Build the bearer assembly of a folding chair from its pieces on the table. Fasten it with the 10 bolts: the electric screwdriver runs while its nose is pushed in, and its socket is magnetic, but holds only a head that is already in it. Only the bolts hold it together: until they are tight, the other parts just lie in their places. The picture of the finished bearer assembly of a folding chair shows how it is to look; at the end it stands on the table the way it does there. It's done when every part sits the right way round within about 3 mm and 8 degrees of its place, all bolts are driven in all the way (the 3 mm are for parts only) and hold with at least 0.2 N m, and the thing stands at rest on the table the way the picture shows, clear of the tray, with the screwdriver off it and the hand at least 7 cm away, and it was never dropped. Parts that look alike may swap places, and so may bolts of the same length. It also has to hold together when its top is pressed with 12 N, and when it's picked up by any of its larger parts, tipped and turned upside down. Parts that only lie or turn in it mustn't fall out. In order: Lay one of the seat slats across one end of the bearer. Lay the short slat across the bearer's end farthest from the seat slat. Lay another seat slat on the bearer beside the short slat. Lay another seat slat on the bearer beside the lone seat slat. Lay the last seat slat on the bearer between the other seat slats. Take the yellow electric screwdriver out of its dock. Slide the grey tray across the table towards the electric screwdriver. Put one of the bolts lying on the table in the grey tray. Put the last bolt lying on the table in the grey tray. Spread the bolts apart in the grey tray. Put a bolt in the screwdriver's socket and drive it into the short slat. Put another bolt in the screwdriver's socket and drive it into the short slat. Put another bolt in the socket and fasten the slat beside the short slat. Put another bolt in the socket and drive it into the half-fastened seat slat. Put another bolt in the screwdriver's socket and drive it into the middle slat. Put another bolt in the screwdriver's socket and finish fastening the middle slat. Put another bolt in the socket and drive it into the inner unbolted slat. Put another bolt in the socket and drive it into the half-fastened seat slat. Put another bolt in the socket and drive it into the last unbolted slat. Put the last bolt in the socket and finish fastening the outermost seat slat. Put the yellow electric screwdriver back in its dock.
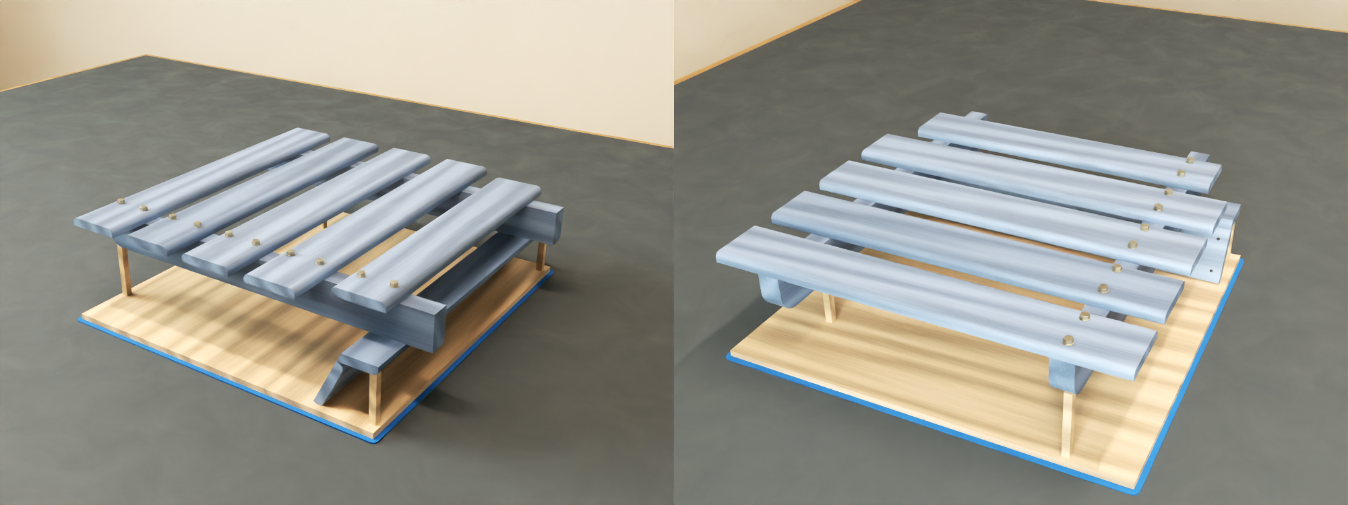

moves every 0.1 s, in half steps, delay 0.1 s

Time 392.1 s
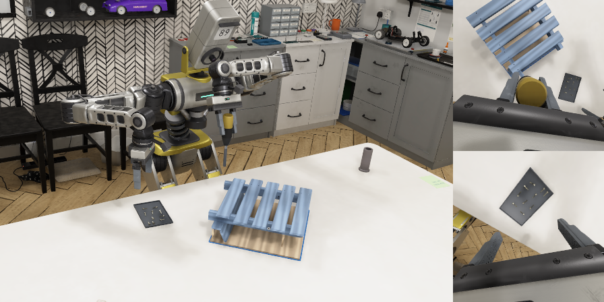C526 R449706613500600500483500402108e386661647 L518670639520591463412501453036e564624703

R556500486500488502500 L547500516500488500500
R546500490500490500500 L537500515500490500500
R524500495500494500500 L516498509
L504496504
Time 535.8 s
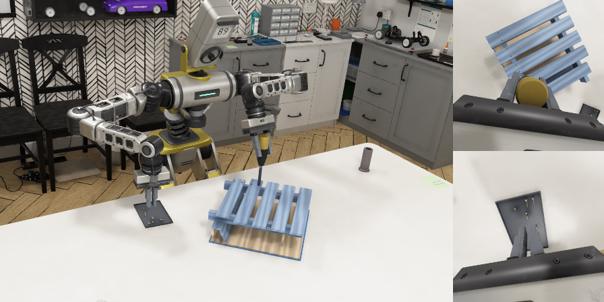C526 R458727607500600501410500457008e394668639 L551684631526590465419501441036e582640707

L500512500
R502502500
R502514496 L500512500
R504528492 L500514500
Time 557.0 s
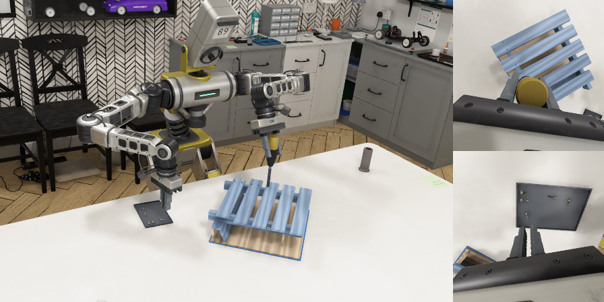C526 R471727605500600500433500574009e404671632 L559683629526590465419501441036e584641709

hold
hold
hold
hold
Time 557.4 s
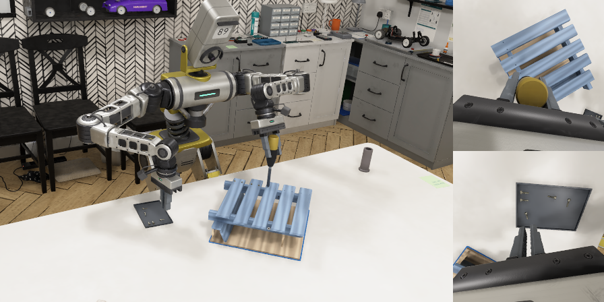C526 R471727605501600500433500574009e404671632 L559684629526590465419501441036e584642709

L500512498
hold
hold
L500510500
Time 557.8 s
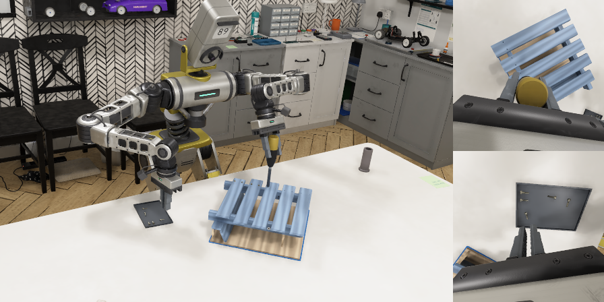C526 R471727605500600500433500574009e404671632 L559684629526590465419501441036e584642708

hold
hold
hold
hold
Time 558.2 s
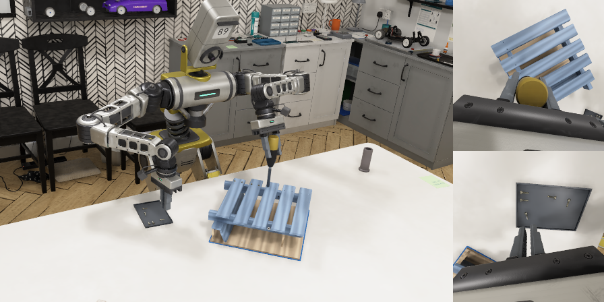C526 R471727605500600500433500574009e404671632 L559684629526590465419501441036e584642709

hold
L500512500
hold
hold
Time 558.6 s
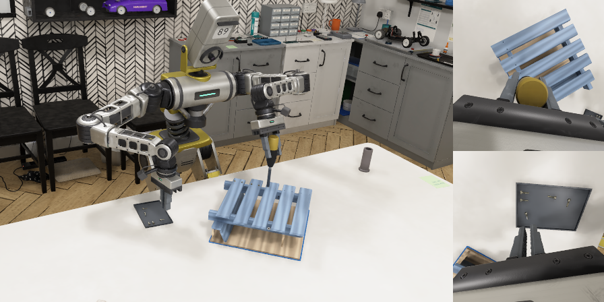C526 R471727605500600500433500574009e404671632 L559684629526590465419501441036e584642709

hold
hold
hold
L500512498
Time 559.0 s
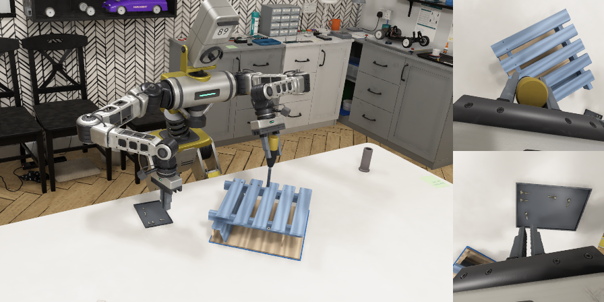C526 R471727605500600500433500574009e404671632 L559684629526590465419501441036e585642709

hold
hold
hold
hold
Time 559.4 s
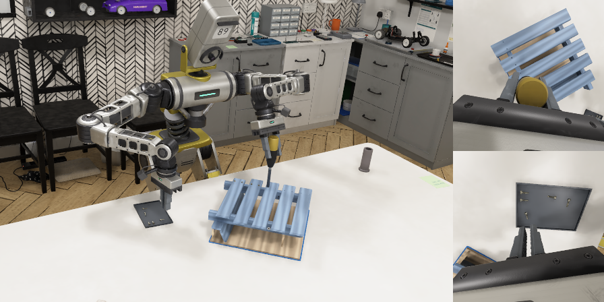C526 R471727605501600500433500574009e404671632 L559684629526590465419501441036e584642708

hold
L500512500
hold
hold
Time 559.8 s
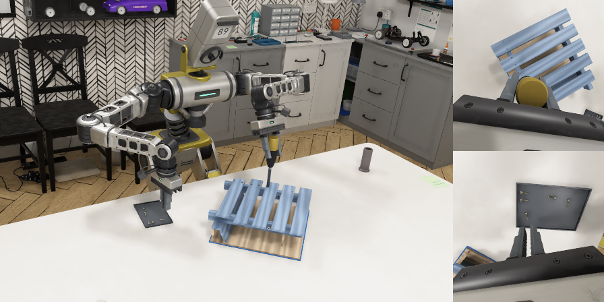C526 R471727605501600500433500574009e404671632 L559684629526590465419501441036e584642708

hold
hold
L500512500
hold
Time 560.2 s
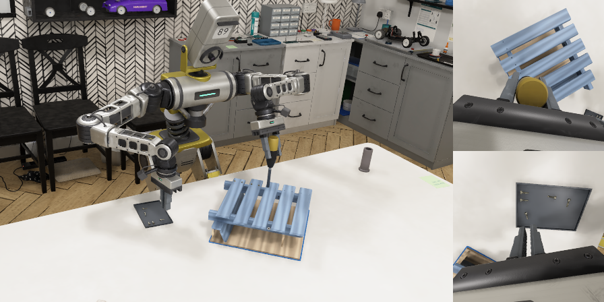C526 R471727605501600500433500574009e404671632 L559684629526590465419501441036e585642708

hold
hold
L500512498
hold
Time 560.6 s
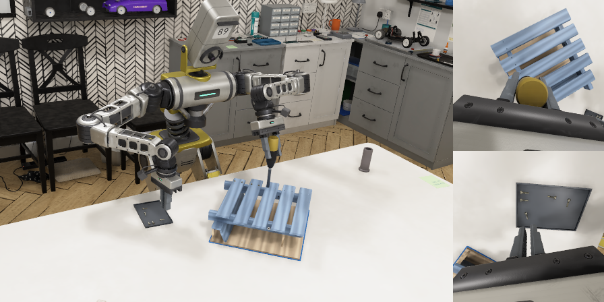C526 R471727605500600500433500574009e404671632 L559685629526590465419501441036e585642709

hold
L500512500
hold
hold
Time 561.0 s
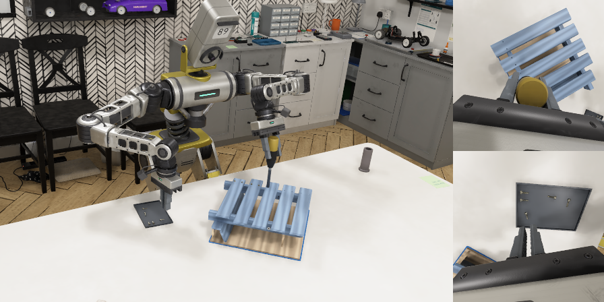C526 R471727605500600500433500574009e404671632 L559685629526590465419501441036e584642708

hold
hold
L500514500
hold
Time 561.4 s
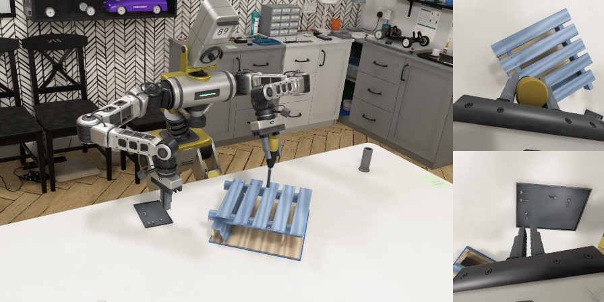C526 R471727605501600500433500574009e404671632 L559685629526590465419501441036e585642709

hold
hold
hold
hold
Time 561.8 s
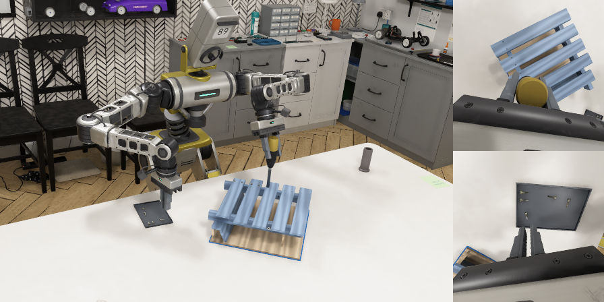C526 R471727605501600500433500574009e404671632 L559685629526590465419501441036e585642709

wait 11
R498510498
R496524496
R494534492
R494538492
R496534494
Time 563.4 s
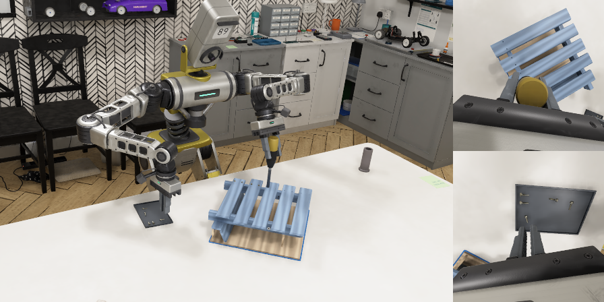C526 R470731604500600501433500574009e403672632 L559685629526590465419501441036e585642709

R498526496
R500518498
R500512498
R500508500
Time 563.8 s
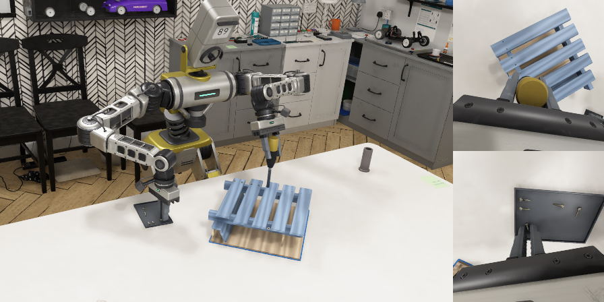C526 R469737604501600501433500574009e404673632 L559685629526590465419501441036e585642709

hold
hold
hold
hold
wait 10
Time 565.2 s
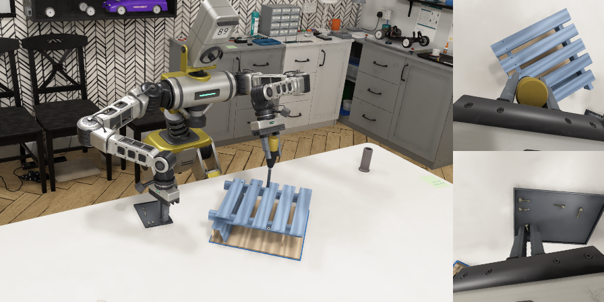C526 R469737604501600500433500574009e404673632 L559685629526590465419501441036e585642709

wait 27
R500502498500500500491
L500512498
L500508498
L498506498
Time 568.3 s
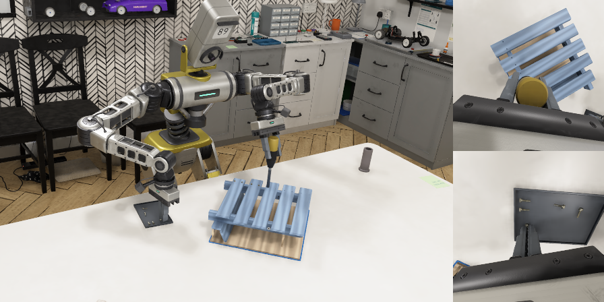C526 R469737604501600500433500574002e404673632 L559685629526590465419501441036e585642709

R500500500 L498502500
R500486500 L500500500
R502470500500496498500 L500498500
R506456504504480494500 L500496500
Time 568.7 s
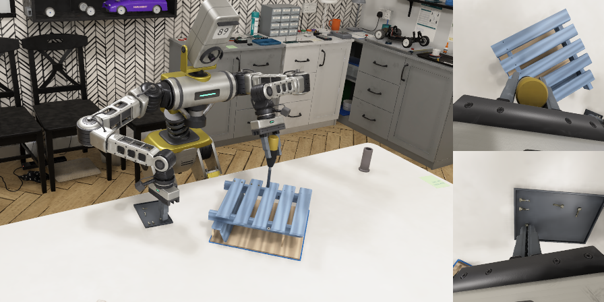C526 R469737604500600500433500574002e403673632 L559684629526590465419501441036e584642709

R510450512508458488500 L500492500
R517452517507436480500 L498486500
R519458523505422474500 L498480500
R519466525501414468500 L498480500
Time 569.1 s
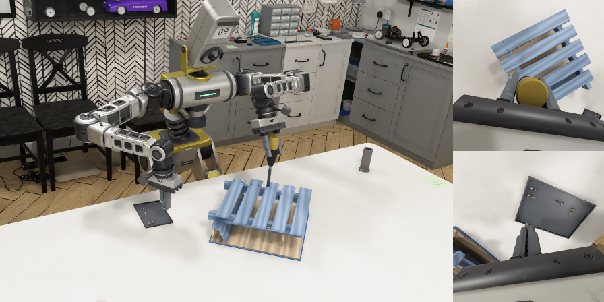C526 R472726606510599506411506546002e401670633 L559682629526590465419501441036e584641709

R519472527497410464500 L498484500
R519474529493410462500 L494480502500502500500
R517476531489412462500 L490476502500504500500
R517480531482414459500 L480474503500508500500
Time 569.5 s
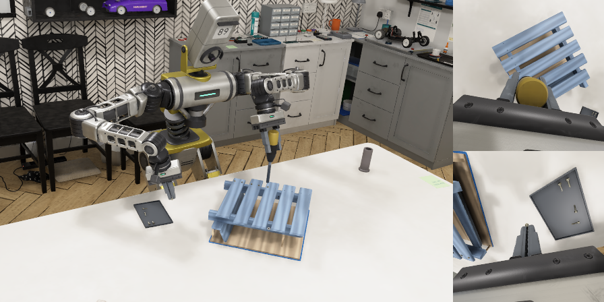C526 R476719612529594516406531483002e397668636 L558678629526590465419501442036e583639708

R515482533478416457500 L470472503500512500500
R517482537476418453500 L456472504500516500500
R522482541476422449500 L448474504500520500500
R526482541476428443500 L440476504500522500500
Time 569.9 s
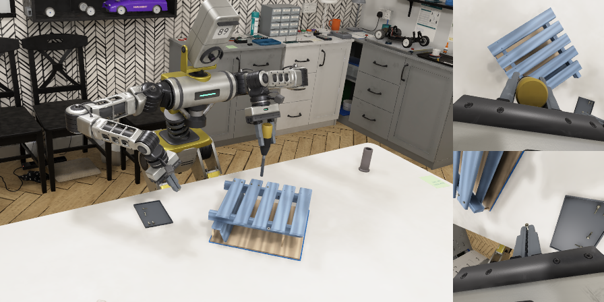C526 R480715620546585525448549430002e392666641 L551673630522590463413501450036e582637708

R530480541476432439500 L436476506500524500500
R536476541477438433500 L432478507500526500500
R542472542479444427500 L432478507500526500500
R548470540481454425500 L432478509500526500500
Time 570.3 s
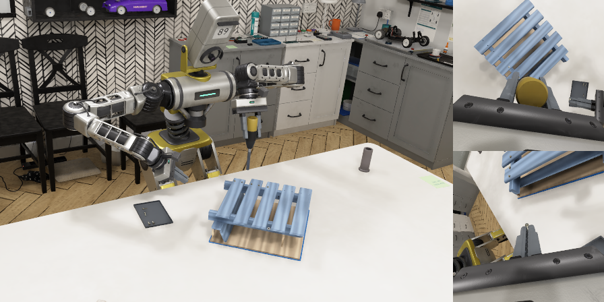C526 R487711628566564539509544411002e389665644 L537668631515590460406501467036e578634706

R549468538485464425500 L434478508500526500500
R545468534489472428500e517520485 L434478508500526500500
R539470529492480436500 L432478507500526500500e475494485
R531476523492488448500 L432480507498526500500
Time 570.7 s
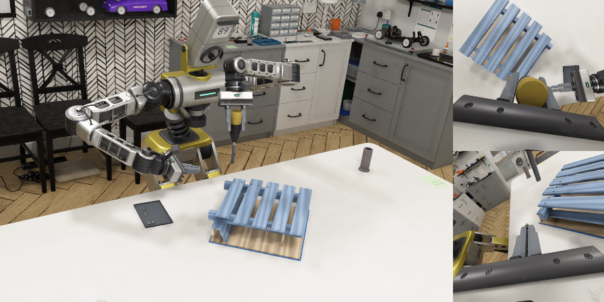C526 R497704636580529552549519415002e391668642 L523664633507590457401501485036e573632703

R521482515495494462500 L434484506500524500500
R514486509495496474500 L440482506500522500500
R508492508497498484500 L444486508500522502500
R504496506498500490500 L452492506500520502500
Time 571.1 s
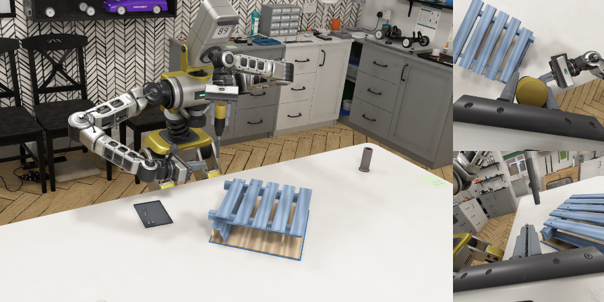C526 R501700639583510555555502417002e394673640 L509660634500590457400501503036e566631700

R502498504 L458496504500516500500
R502498502500500498500 L466500503498512500500
L474504503498510500500
L486506503500506500500
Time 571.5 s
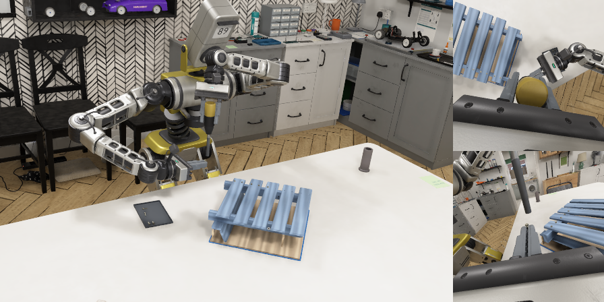C526 R501700640583507555555500417002e394674640 L501660635494590456401501514036e562630698

L494508502
L498506502
L500506500
L500504500
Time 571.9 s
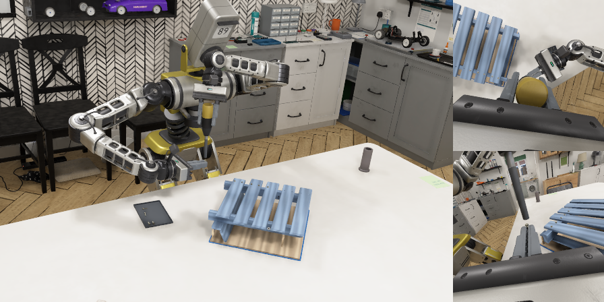C526 R501700640583507555555500417002e394674640 L500662635494590457401501516036e562631697

L500502500
L500500500
hold
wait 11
L500500504
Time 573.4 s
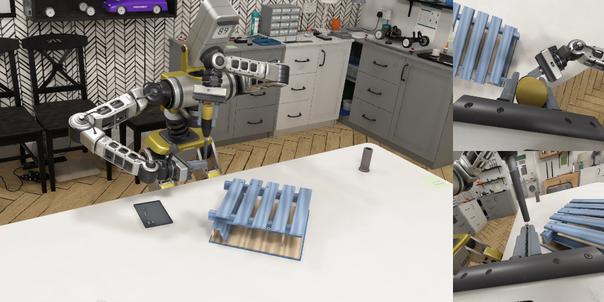C526 R501700640583507555555500417002e394674640 L500663635494590457401501516036e562632697

L500504508
L502506506
L502506502
L500504500
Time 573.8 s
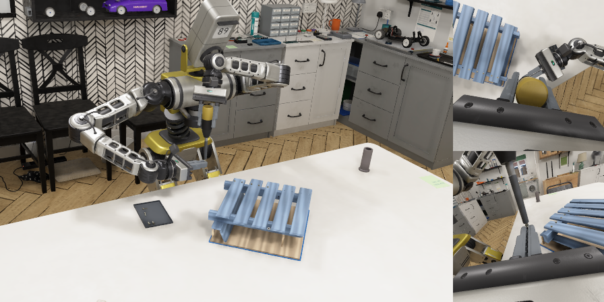C526 R501700640583507555555500417002e394674640 L500664636494590457401501516036e563632697

L500504502
L500504502
R500498500 L500504500
L500506500
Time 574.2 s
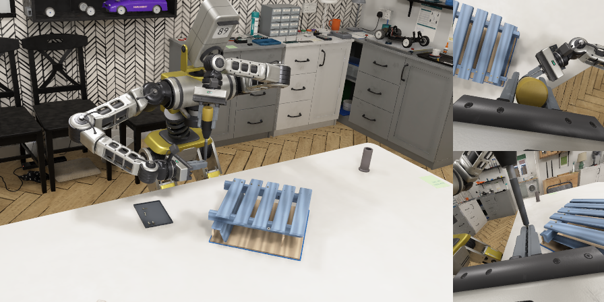C526 R501700640583508555555500417002e394674640 L500665636494590457401501516036e563633697

L500510500
L500512502
L500512500
L500510500
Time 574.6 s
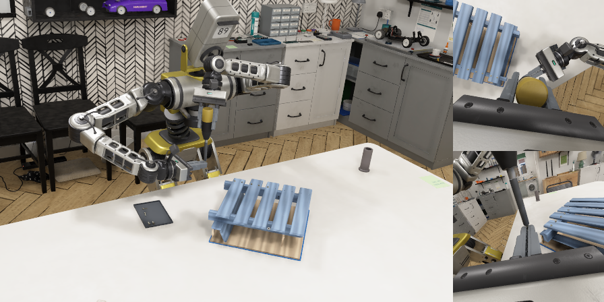C526 R501700640583508555555500417002e394674640 L500666636494590457401501516036e563633697

hold
hold
hold
hold
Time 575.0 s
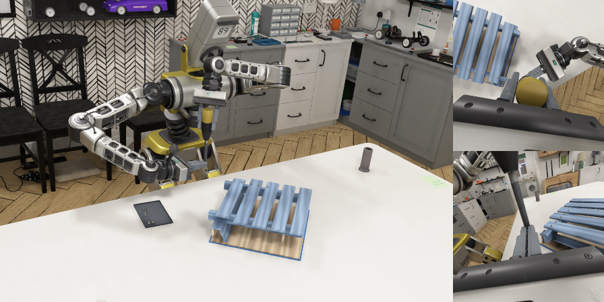C526 R501700640583508555555500417002e394674640 L500666636494590457401501516036e563633697

hold
L500504500
L500500500
L500498500
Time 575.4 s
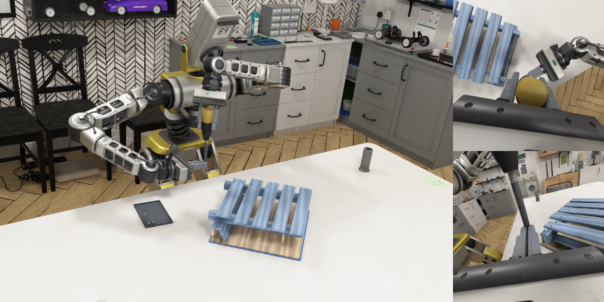C526 R501700640583508555555500417002e394674640 L500666636494590457401501516036e563633697

L500498500
hold
hold
hold
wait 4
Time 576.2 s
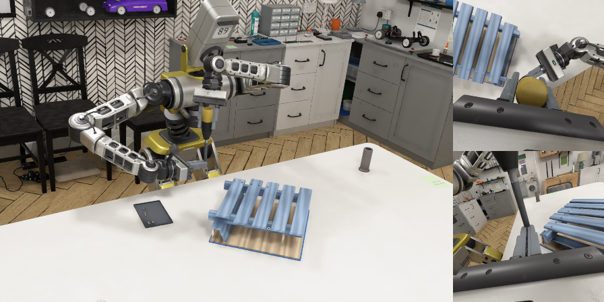C526 R501700640583508555555500417001e394674640 L500666636494590457401501516036e563633697

hold
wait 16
R500500500500500500514
R500500500500500500510
L498498500
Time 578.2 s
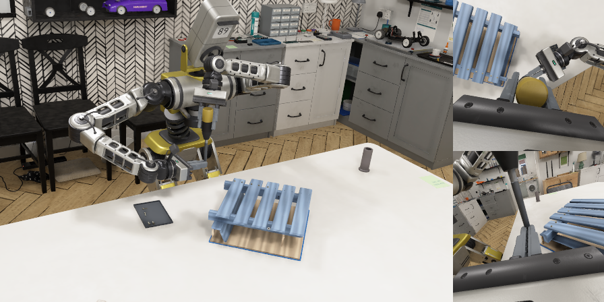C526 R501700640583508555555500417015e394674640 L500666636494590457401501516036e563633697

hold
hold
hold
hold
L500496502
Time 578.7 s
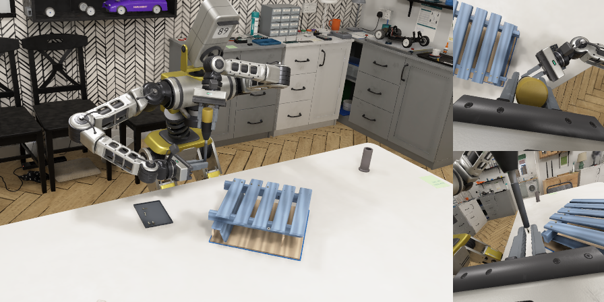C526 R501700640583508555555500417011e394674640 L500666636494590457401501516036e563633697

R498500500 L502494502
R488500492 L504484500
R473500485 L512476500500496500500
R461504477502500510500 L534476495500488500500
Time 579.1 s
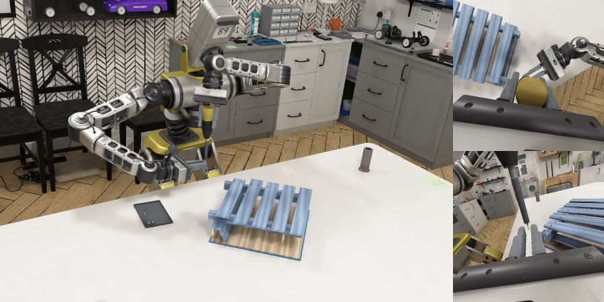C526 R500700639583508555555500417011e393674640 L500664636494590457401501516036e563633697

R455510474507502522500 L558484492500480500500
R451518474512506542500 L580496489500474500500
R447524476516510561500 L592506487500468500500
R447528478519518573500 L600514486500466500500
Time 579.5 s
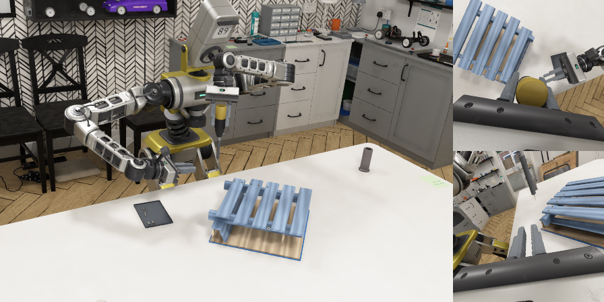C526 R490703633581523554551517416011e390668643 L514662634501590457400501500036e568631700

R449530480521526579500 L602516488500466500500
R453528484525534581500 L598516490500466500500
R457526484529544581503 L594514488500466500500
R459524486529552575500 L594516488500468500500
